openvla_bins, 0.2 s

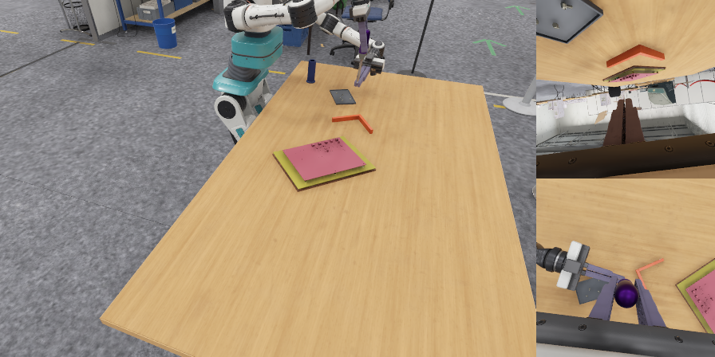R 392 -531 1392, 24 79 56, -34 61 -72, 32. L 392 -418 1506, -48 74 -47, 87 32 -38, 2. Base. Camera 783, 0 -76 -64

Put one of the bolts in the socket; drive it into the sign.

127 129 129 128 128 128 0 128 128 128 128 128 128 6 128 128 128
